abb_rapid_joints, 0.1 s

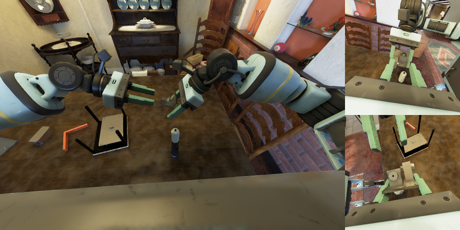R joints 96 37 -72 112 -83 66 -17, 431 -18 324, 0 63 -77, 100 -1 -1, 58. L joints 91 52 -70 115 127 -42 135, 428 48 387, -1 -94 -35, -100 1 0, 40. Torso joints 476. Base. Camera 142 -5 633, 64 -4 -77, -6 -100 0
T_ROB_R: MoveAbsJ [96.2,36.6,-71.8,111.9,-82.5,66.1,-17.2], vmax, fine, tool0;
T_ROB_R: g_MoveTo 57.8;
T_ROB_L: MoveAbsJ [91.4,51.6,-70.3,115.5,126.6,-41.8,135.3], vmax, fine, tool0;
T_ROB_L: g_MoveTo 39.8;
Set_torso [476.2];
Set_base [0.0,0.0,0.0];

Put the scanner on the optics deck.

T_ROB_R: g_MoveTo 47.8;
T_ROB_L: MoveAbsJ [91.6,50.3,-71.3,115.5,125.1,-40.5,136.4], vmax, fine, tool0;
T_ROB_L: g_MoveTo 32.9;
